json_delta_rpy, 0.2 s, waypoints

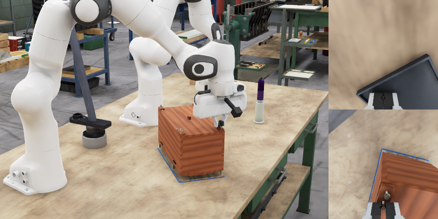R 556 -15 195, 0 0 -100, -54 -84 0, 6. L 202 758 20, 0 0 -100, 99 -17 0, 2. Camera 1131 -1455 757, -46 83 -32, 88 48 -1

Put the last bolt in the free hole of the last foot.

{"right": {"position": {"x": 0.0, "y": 0.0, "z": -1.0}, "grip": 0.00}, "left": {"position": {"x": 0.0, "y": 0.1, "z": 0.1}, "grip": 0.00}}
